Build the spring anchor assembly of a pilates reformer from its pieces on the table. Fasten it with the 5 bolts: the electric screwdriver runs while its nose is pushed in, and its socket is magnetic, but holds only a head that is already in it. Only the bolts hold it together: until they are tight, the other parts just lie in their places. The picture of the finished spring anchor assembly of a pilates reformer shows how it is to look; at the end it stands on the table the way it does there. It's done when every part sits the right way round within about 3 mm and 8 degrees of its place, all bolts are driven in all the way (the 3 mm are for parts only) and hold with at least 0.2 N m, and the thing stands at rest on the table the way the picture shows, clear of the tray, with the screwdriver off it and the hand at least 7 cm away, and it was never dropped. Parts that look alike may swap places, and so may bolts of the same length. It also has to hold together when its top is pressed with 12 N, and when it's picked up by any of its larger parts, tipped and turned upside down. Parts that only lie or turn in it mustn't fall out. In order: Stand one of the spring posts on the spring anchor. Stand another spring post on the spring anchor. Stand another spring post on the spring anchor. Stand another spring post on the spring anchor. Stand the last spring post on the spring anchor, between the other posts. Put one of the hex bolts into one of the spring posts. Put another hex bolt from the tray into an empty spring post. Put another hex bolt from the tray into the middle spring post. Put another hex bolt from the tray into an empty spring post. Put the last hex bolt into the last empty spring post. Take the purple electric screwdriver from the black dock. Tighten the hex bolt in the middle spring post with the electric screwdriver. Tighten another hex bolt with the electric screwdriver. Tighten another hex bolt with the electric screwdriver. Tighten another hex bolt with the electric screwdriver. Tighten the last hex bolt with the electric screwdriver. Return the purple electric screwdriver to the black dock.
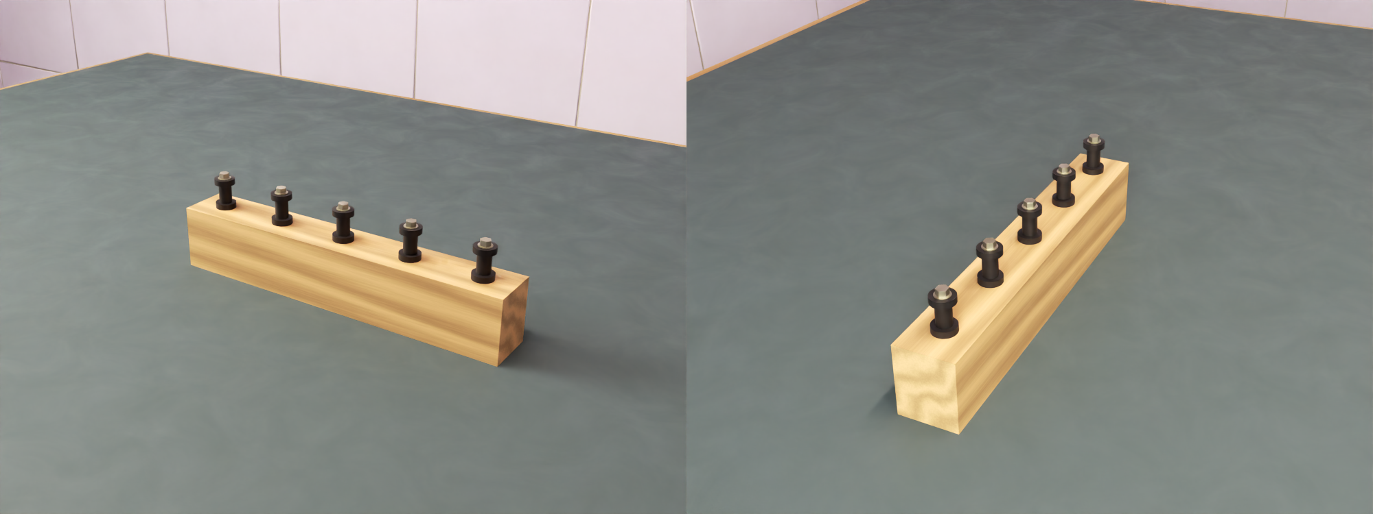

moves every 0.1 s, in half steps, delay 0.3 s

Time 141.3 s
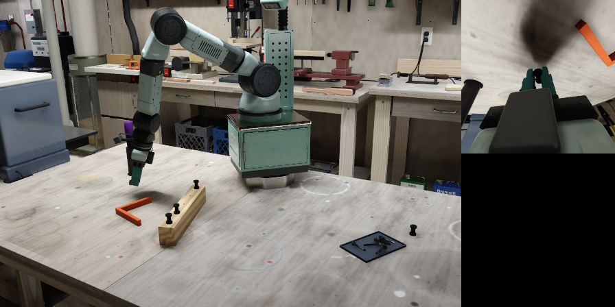C518 R410648625474597500501500400017e452514616

R498518501
R497512499
R497508499
hold
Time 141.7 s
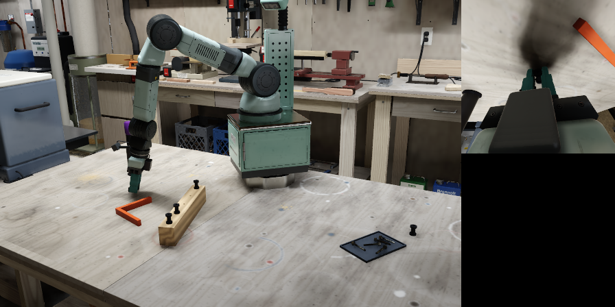C518 R410654624478597501495500400017e448519619

R500502500
R502502499500500500525
hold
hold
